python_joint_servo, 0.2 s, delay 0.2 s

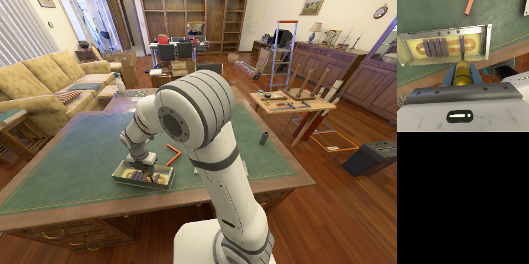R joints -46 20 113 1 47 -118, 382 336 149, -1 1 -100, -28 -96 0, 33. Torso joints 430. Base. Camera 7 140 709, 74 -9 -66, -12 -99 0
arm.servo_j([-0.802, 0.357, 1.980, 0.011, 0.815, -2.067])
arm.gripper.move(0.033)
torso.move(0.430)
base.move(0.000, 0.000, 0.000)

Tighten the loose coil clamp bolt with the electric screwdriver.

arm.servo_j([-0.801, 0.349, 1.977, 0.014, 0.824, -2.069])
arm.gripper.move(0.000)
